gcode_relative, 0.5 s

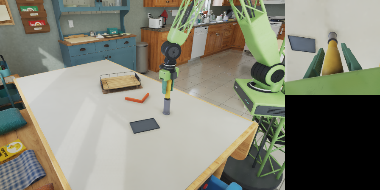R 647 192 148, 1 -1 -100, -63 -77 0, 51. Base. Camera 638 1105 600, 15 -87 -47, -99 -17 -1

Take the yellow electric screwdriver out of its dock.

G91 G1 X-0.4 Y-0.8 Z-1.6 A0.0 B0.0 C0.0 S10.5
